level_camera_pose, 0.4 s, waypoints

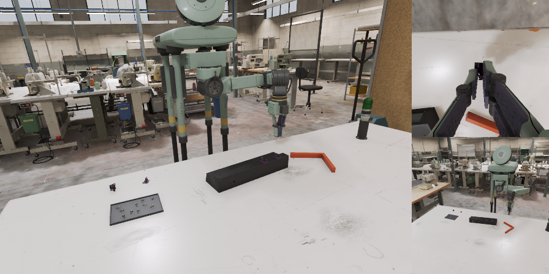R 313 364 1018, 0 100 0, 93 0 36, 7. Base. Camera 429, -2 34 94, 100 6 0
R578591505500600500593500536007 B500500500

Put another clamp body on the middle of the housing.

R578589505500600500593500536005
